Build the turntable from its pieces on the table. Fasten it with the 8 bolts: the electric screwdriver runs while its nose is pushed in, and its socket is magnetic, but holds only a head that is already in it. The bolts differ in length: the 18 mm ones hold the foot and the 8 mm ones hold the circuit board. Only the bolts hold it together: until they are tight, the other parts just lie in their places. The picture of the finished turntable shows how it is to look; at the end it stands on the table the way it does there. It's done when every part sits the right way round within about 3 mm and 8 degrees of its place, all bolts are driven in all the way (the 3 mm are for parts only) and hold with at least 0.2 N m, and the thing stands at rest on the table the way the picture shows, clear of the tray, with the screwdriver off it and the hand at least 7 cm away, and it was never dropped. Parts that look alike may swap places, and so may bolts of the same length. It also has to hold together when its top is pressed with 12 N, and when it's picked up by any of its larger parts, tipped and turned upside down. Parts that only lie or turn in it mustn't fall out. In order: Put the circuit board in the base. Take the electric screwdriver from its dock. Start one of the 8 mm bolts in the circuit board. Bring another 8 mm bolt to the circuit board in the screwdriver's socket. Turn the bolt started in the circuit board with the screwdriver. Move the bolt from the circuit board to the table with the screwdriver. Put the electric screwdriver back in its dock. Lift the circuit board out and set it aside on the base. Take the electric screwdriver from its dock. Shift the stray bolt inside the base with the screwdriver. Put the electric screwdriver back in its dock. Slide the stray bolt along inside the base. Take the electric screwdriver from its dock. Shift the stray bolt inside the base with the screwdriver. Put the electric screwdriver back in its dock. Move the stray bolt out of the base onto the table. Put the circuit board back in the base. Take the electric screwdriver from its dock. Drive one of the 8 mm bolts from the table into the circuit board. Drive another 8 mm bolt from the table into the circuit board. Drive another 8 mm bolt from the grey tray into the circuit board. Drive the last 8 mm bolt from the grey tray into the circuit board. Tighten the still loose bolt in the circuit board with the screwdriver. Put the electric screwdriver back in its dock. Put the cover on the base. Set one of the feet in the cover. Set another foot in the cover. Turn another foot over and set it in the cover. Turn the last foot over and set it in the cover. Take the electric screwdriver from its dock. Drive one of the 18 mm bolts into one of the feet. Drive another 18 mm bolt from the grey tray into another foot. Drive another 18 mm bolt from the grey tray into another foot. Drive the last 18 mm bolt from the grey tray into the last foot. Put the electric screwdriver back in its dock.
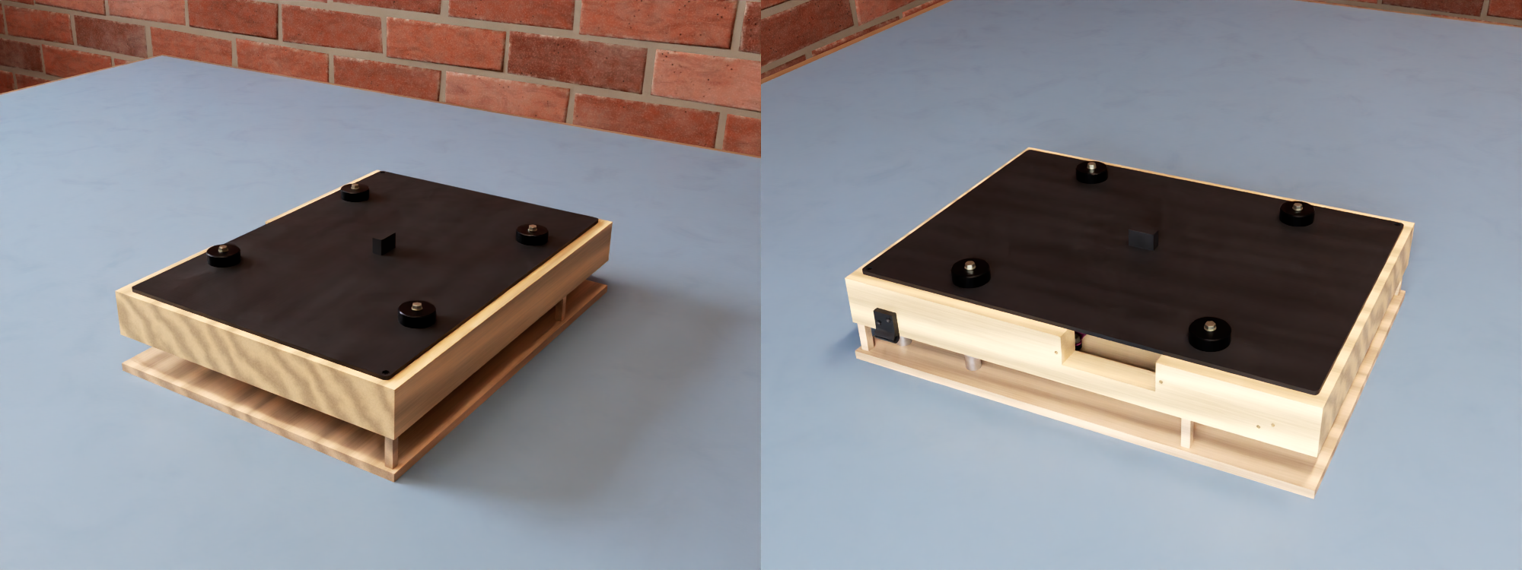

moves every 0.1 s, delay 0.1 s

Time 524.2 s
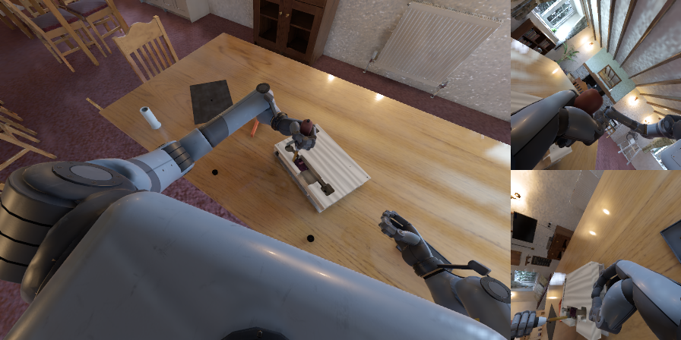C562 R594631280426498567554557562000t518539607i524550609m506543572r487541564e589574159 L538604322508497400400503492000t538441605i524463571m506465570r488468565e444600309 E521562

Li500493485m501490488r500489487
Li500493485m501490488r500489487
Li500493485m501490488r500489487
Li500493485m501490488r500489487
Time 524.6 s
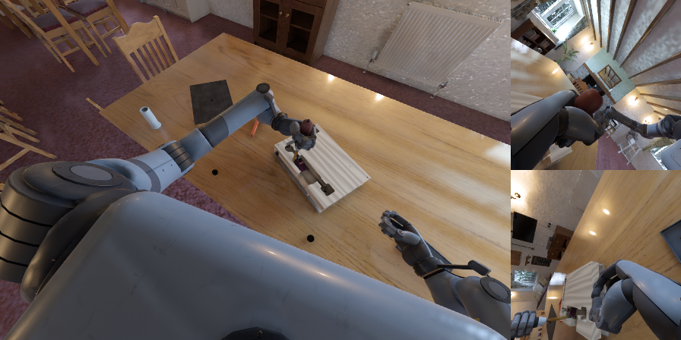C562 R594631280426498567554557562000t518539607i524550609m506543572r487541564e589574159 L538604322508497400400503492000t538441605i524463571m506465570r488468565e444600309 E521562

Li500493485m501490488r500489487
Li500493485m501490488r500489487
Li500493485m501490488r500489487
Li500493485m501490488r500489487
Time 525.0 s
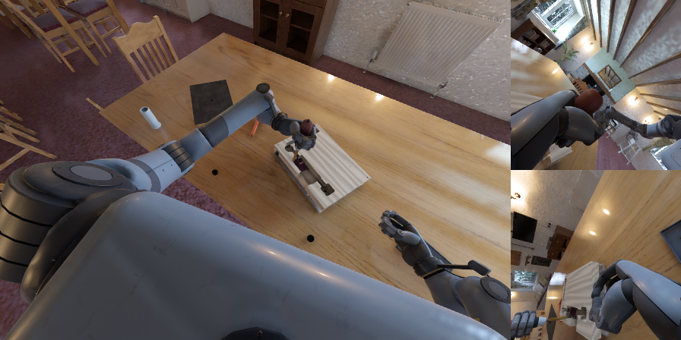C562 R594631280426498567554557562000t518539607i524550609m506543572r487541564e589574159 L538604322508497400400503492000t538441605i524463571m506465570r488468565e444600309 E521562

Li500493485m501490488r500489487
Li500493485m501490488r500489487
Li500493485m501490488r500489487
Li500493485m501490488r500489487
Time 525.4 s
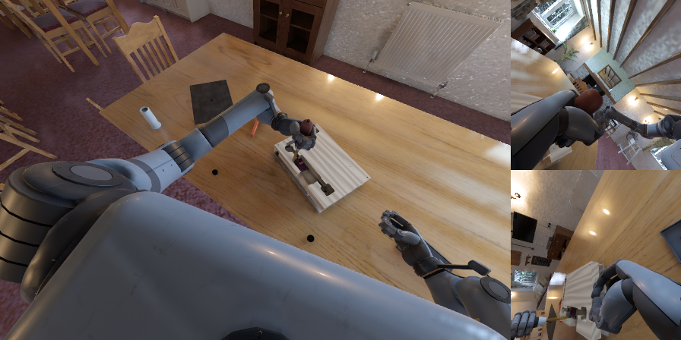C562 R594631280426498567554557562000t518539607i524550609m506543572r487541564e589574159 L538604322508497400400503492000t538441605i524463571m506465570r488468565e444600309 E521562

Li500493485m501490488r500489487
Li500493485m501490488r500489487
Li500493485m501490488r500489487
Li500493485m501490488r500489487
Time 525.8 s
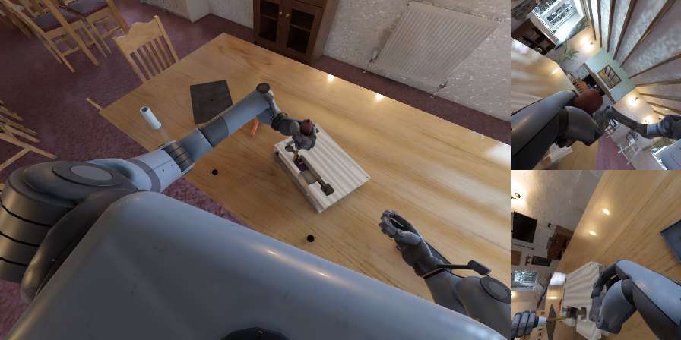C562 R594631280426498567554557562000t518539607i524550609m506543572r487541564e589574159 L538604322508497400400503492000t538441605i524463571m506465570r488468565e444600309 E521562

Li500493485m501490488r500489487
Li500493485m501490488r500489487
Li500493485m501490488r500489487
Li500493485m501490488r500489487
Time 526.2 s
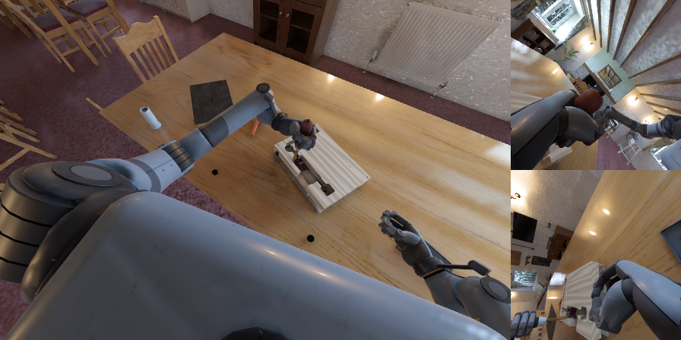C562 R594631280426498567554557562000t518539607i524550609m506543572r487541564e589574159 L538604322508497400400503492000t538441605i524463571m506465570r488468565e444600309 E521562

Li500493485m501490488r500489487
Li500493485m501490488r500489487
L501500500i500493485m501490488r500489487
L503501501i500493485m501490488r500489487
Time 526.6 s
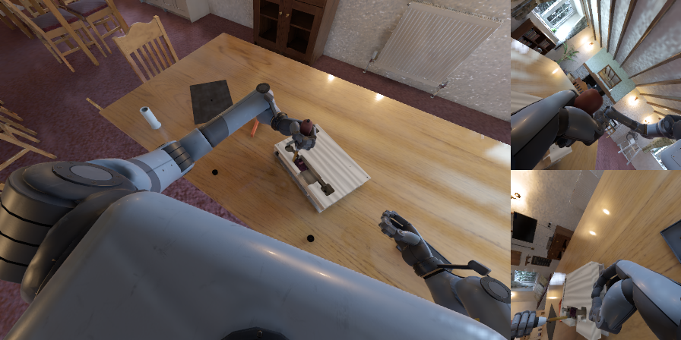C562 R594631280426498567554557562000t518539607i524550609m506543572r487541564e589574159 L538604322508497400400503492000t538441605i524463571m506465570r488468565e444600309 E521562

L504503501i500493485m501490488r500489487
L504505501i500493485m501490488r500489487
L502504502i500493485m501490488r500489487
L500504501i500493485m501489488r500489487
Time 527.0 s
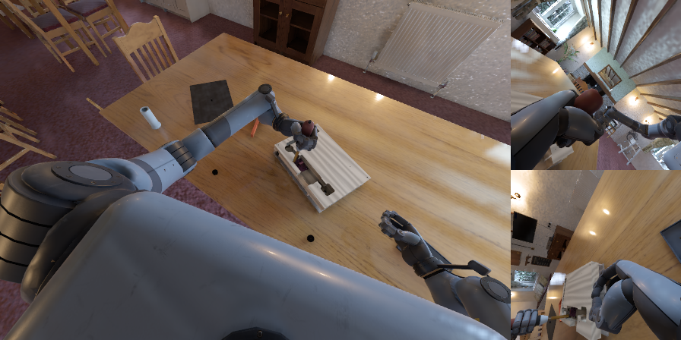C562 R594631280426498567555557562000t518539607i524550609m506543572r487541564e589575159 L540605323508497400400503492000t538441605i524463571m506465570r488468565e446600309 E521562

L500503500i500493485m501489488r500489487
Li500493485m501490488r500489487
L500500500i500493485m501490488r500489487
L500501500i500493485m501490488r500489487
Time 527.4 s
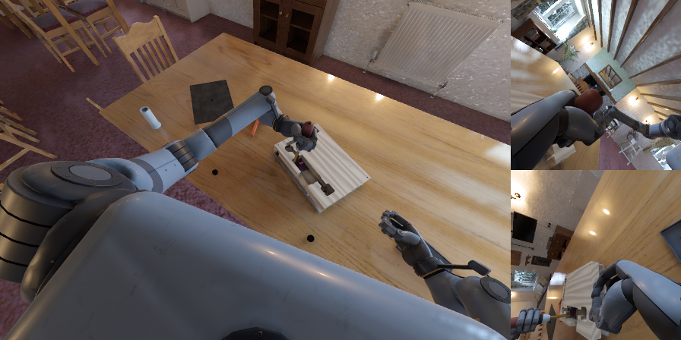C562 R594631280426498567554557562000t518539607i524550609m506543572r487541564e589574159 L540607323508497400400503492000t538441605i524463571m506464570r488468565e446600309 E521562

Li500493485m501490488r500489487
L500501499i500493485m501490488r500489487
L500501499i500493485m501490488r500489487
L499502499i500493485m501490488r500489487
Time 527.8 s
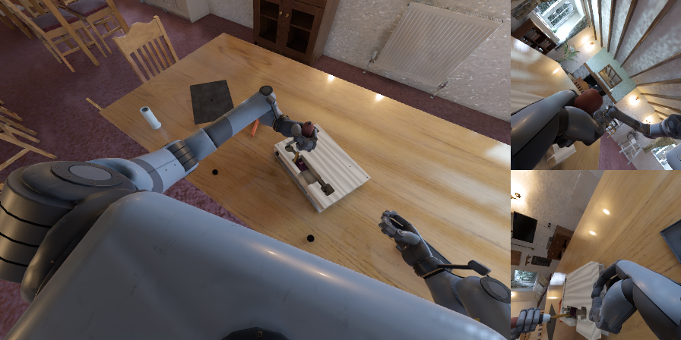C562 R594631280426498567554557562000t518539607i524550609m506543572r487541564e589575159 L540607323508497400400503492000t538441605i524463571m506464570r488468565e447600309 E521562

Li500493485m501490488r500489487
Li500493485m501490488r500489487
L500501500i500493485m501490488r500489487
Li500493485m501490488r500489487
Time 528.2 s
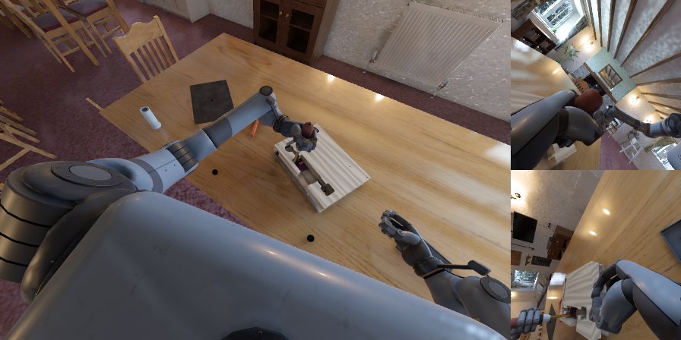C562 R594631280426498567554557562000t518539607i524550609m506543572r487541564e589575159 L540607323508498400400503492000t538441605i524463571m506464570r488468565e446600309 E521562

Li500493485m501490488r500489487
Li500493485m501490488r500489487
Li500493485m501490488r500489487
Li500493485m501490488r500489487
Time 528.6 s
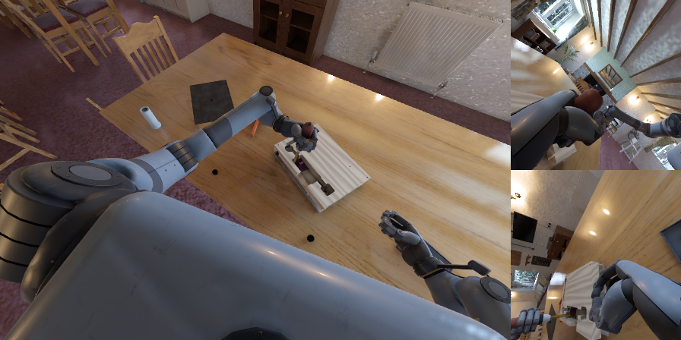C562 R594631280426498567555557562000t518539607i524550609m506543572r487541564e589575159 L540607323508498400400503492000t538441605i524463571m506464570r488468565e446600309 E521562

Li500493485m501490488r500489487
Li500493485m501490488r500489487
Li500493485m501490488r500489487
Li500493485m501490488r500489487
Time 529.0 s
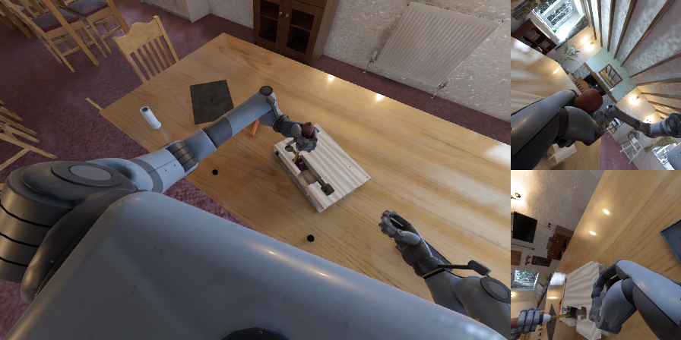C562 R594631280426498567555557562000t518539607i524550609m506543572r487541564e589575159 L540607323508498400400503492000t538441605i524463571m506464570r488468565e446600309 E521562

Li500493485m501490488r500489487
Li500493485m501490488r500489487
Li500493485m501490488r500489487
Li500493485m501490488r500489487
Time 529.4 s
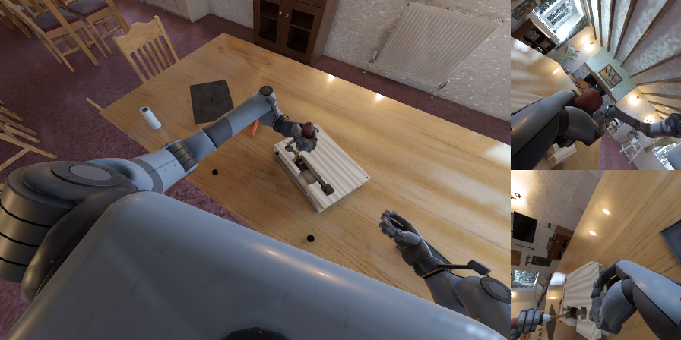C562 R594631280426498567554557562000t518539607i524550609m506543572r487541564e589575159 L540607323508498400400503492000t538441605i524463571m506464570r488468565e446600309 E521562

Li500493485m501490488r500489487
Li500493485m501490488r500489487
Li500493485m501490488r500489487
Li500493485m501490488r500489487
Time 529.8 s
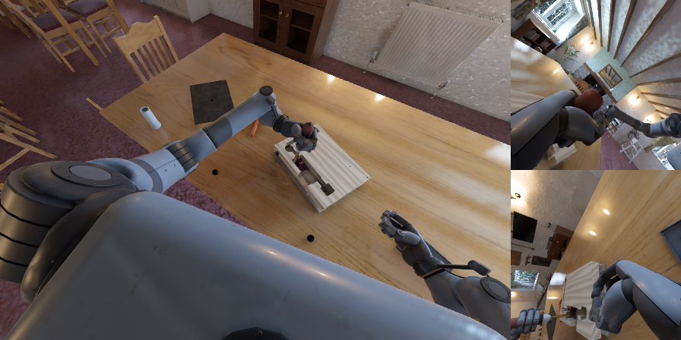C562 R594631280426498567555557562000t518539607i524550609m506543572r487541564e589575159 L540607323508498400400503492000t538441605i524463571m506464570r488468565e446600309 E521562

Li500493485m501490488r500489487
Li500493485m501490488r500489487
Li500493485m501490488r500489487
Li500493485m501490488r500489487
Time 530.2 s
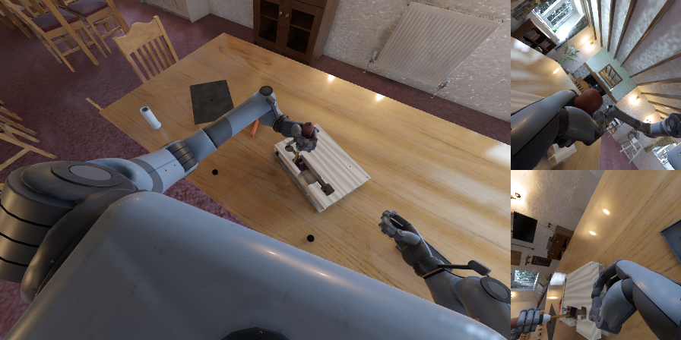C562 R594631280426498567554557562000t518539607i524550609m506543572r487541564e589575159 L540607323508498400400503492000t538441605i524463571m506464570r488468565e446600309 E521562

Li500493485m501490488r500489487
Li500493485m501490488r500489487
Li500493485m501490488r500489487
Li500493485m501490488r500489487
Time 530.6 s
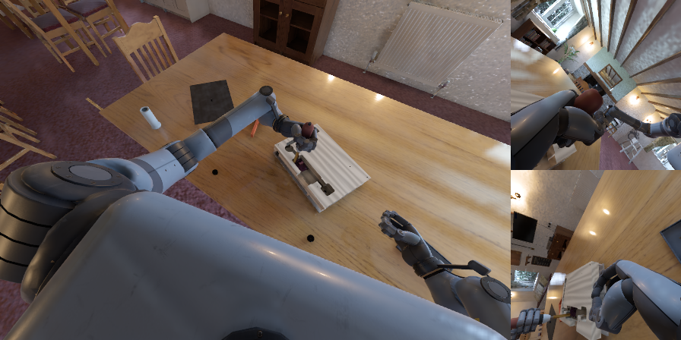C562 R594631280426498567554557562000t518539607i524550609m506543572r487541564e589575159 L540607323508498400400503492000t538441605i524463571m506464570r488468565e446600309 E521562

Li500493485m501490488r500489487
Li500493485m501490488r500489487
Li500493485m501490488r500489487
Li500493485m501490488r500489487
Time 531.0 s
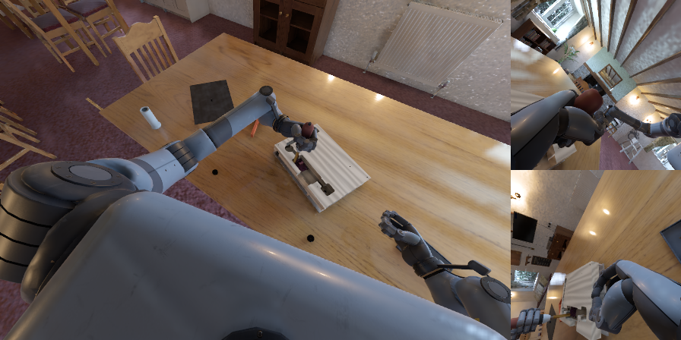C562 R594631280426498567554557562000t518539607i524550609m506543572r487541564e589575159 L540607323508498400400503492000t538441605i524463571m506464570r488468565e446600309 E521562

Li500493485m501490488r500489487
Li500493485m501490488r500489487
Li500493485m501490488r500489487
Li500493485m501490488r500489487
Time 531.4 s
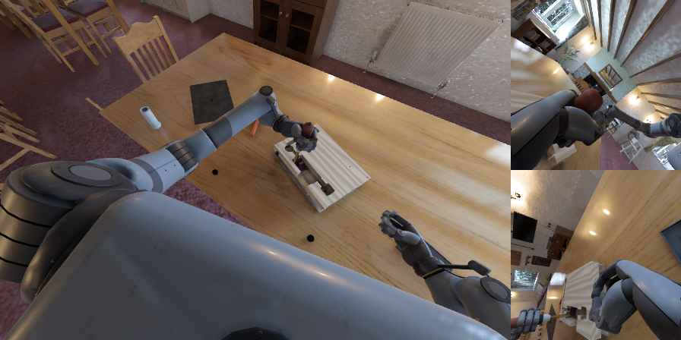C562 R594631280426498567554557562000t518539607i524550609m506543572r487541564e589575159 L540607323508498400400503492000t538441605i524463571m506464570r488468565e446600309 E521562

Li500493485m501490488r500489487
Li500493485m501490488r500489487
Li500493485m501490488r500489487
Li500493485m501490488r500489487
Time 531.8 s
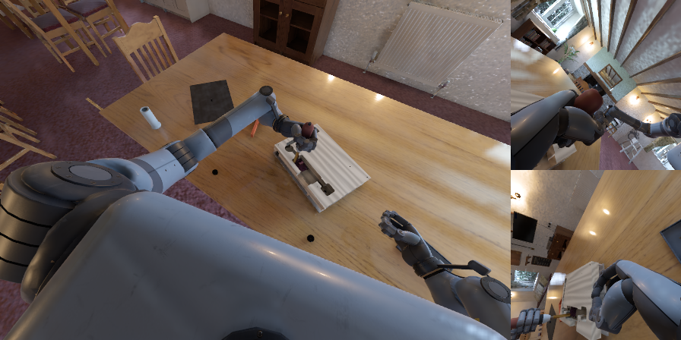C562 R594631280426498567555557562000t518539607i524550609m506543572r487541564e589575159 L540607323508498400400503492000t538441605i524463571m506464570r488468565e446600309 E521562

Li500493485m501490488r500489487
Li500493485m501490488r500489487
Li500493485m501490488r500489487
Li500493485m501490488r500489487
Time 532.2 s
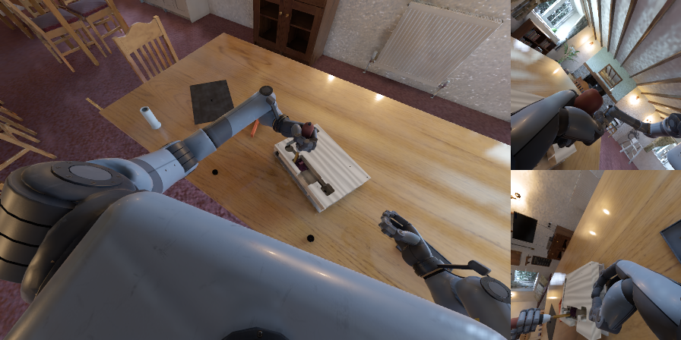C562 R594631280426498567555557562000t518539607i524550609m506543572r487541564e589575159 L540607323508498400400503492000t538441605i524463571m506464570r488468565e446600309 E521562

Li500493485m501490488r500489487
Li500493485m501490488r500489487
Li500493485m501490488r500489487
Li500493485m501490488r500489487
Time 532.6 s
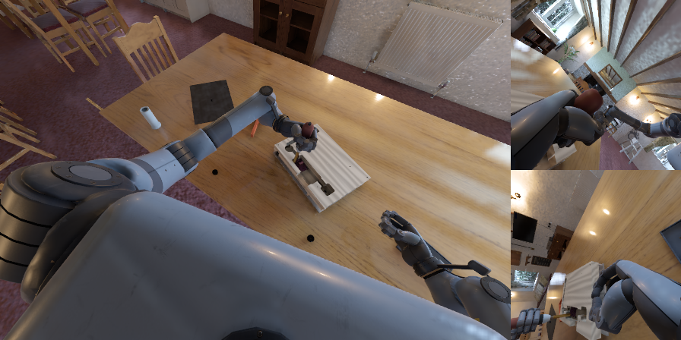C562 R594631280426498567554557562000t518539607i524550609m506543572r487541564e589575159 L540607323508498400400503492000t538441605i524463571m506464570r488468565e446600309 E521562

Li500493485m501490488r500489487
Li500493485m501490488r500489487
Li500493485m501490488r500489487
Li500493485m501490488r500489487
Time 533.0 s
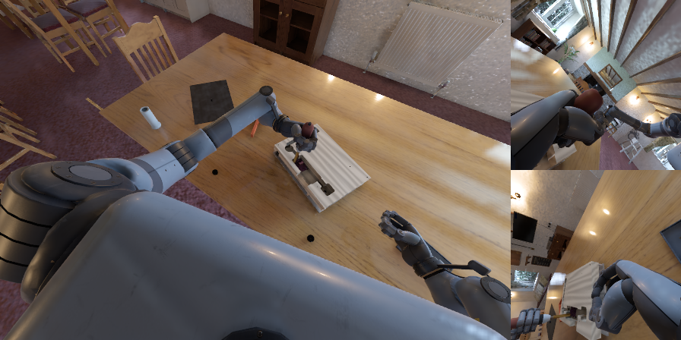C562 R594631280426498567555557562000t518539607i524550609m506543572r487541564e589575159 L540607323508498400400503492000t538441605i524463571m506464570r488468565e446600309 E521562

Li500493485m501490488r500489487
Li500493485m501490488r500489487
Li500493485m501490487r500489487
Li500493485m501490487r500489487
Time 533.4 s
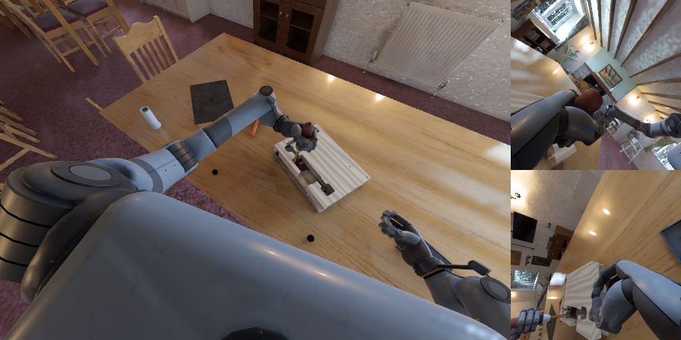C562 R594631280426498567555557562000t518539607i524550609m506543572r487541564e589575159 L540607323508498400400503492000t538441605i524463571m506464570r488468565e446600309 E521562

Li500493485m501490488r500489487
Li500493485m501490488r500489487
Li500493485m501490488r500489487
Li500493485m501490488r500489487
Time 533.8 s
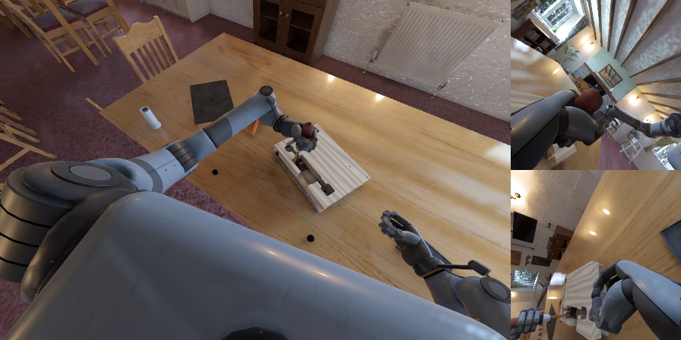C562 R594631280426498567554557562000t518539607i524550609m506543572r487541564e589575159 L540607323508498400400503492000t538441605i524463571m506465570r488468565e446600309 E521562

Li500493485m501490488r500489487
Li500493485m501490488r500489487
Li500493485m501490488r500489487
Li500493485m501490488r500489487
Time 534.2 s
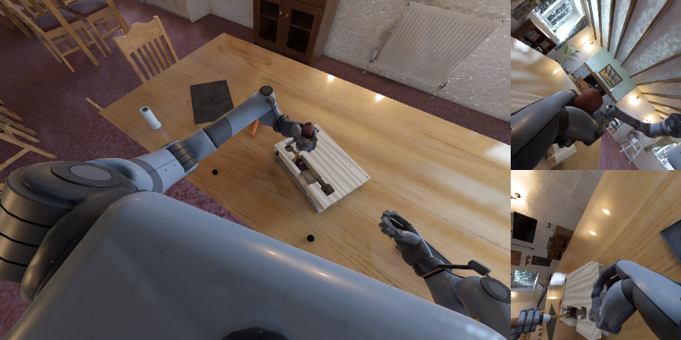C562 R594631280426498567554557562000t518539607i524550609m506543572r487541564e589575159 L540607323508498400400503492000t538441605i524463571m506465570r488468565e446600309 E521562

Li500493485m501490488r500489487
Li500493485m501490488r500489487
Li500493485m501490488r500489487
Li500493485m501490488r500489487
